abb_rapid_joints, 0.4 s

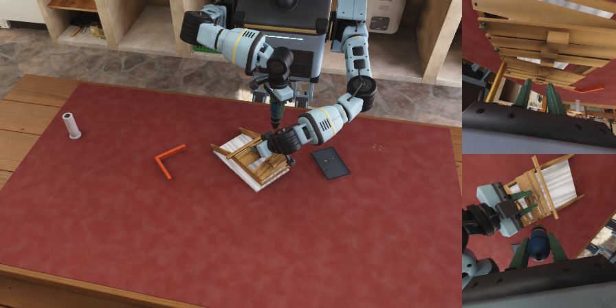R joints 141 6 -102 89 -66 81 -50, 459 36 253, 0 -1 -100, -77 -64 0, 36. L joints 109 15 -94 64 -50 76 -90, 513 -15 117, -46 -53 -71, 76 -65 0, 30. Torso joints 398. Base. Camera 1561 153 1241, -65 -17 -74, -22 97 -3
T_ROB_R: MoveAbsJ [140.9,5.9,-102.4,89.3,-66.5,81.5,-50.5], vmax, fine, tool0;
T_ROB_R: g_MoveTo 36.4;
T_ROB_L: MoveAbsJ [108.8,14.9,-94.3,64.2,-50.0,76.4,-90.1], vmax, fine, tool0;
T_ROB_L: g_MoveTo 29.9;
Set_torso [397.6];
Set_base [0.0,0.0,0.0];

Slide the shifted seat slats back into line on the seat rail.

T_ROB_R: MoveAbsJ [139.9,6.0,-103.1,89.8,-67.3,80.2,-50.3], vmax, fine, tool0;
T_ROB_R: g_MoveTo 26.4;
T_ROB_L: MoveAbsJ [107.4,14.0,-94.4,62.0,-50.5,76.4,-91.7], vmax, fine, tool0;
